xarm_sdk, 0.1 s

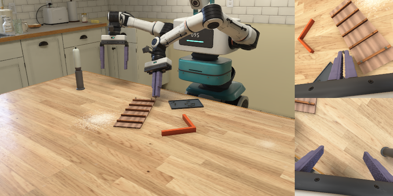R 424 -328 888, 21 11 -97, 46 -89 0, 117. L 484 6 819, 54 33 -78, 12 -94 -32, 6. Base. Camera 1455 799 1275, -71 -62 -35, -65 76 -3
right.set_servo_cartesian([423.8, -328.0, 888.3, 180.0, -13.6, 27.3])
right.set_gripper_position(780)
left.set_servo_cartesian([483.8, 5.7, 818.6, -157.8, -32.9, -5.3])
left.set_gripper_position(42)
base.move(0.0, 0.0, 0.0)

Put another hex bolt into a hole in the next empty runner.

right.set_servo_cartesian([424.1, -327.5, 888.6, 180.0, -13.6, 27.3])
left.set_servo_cartesian([497.9, -5.3, 817.6, -168.8, -36.9, 11.5])
left.set_gripper_position(35)
base.move(-0.2, 0.0, 0.0)
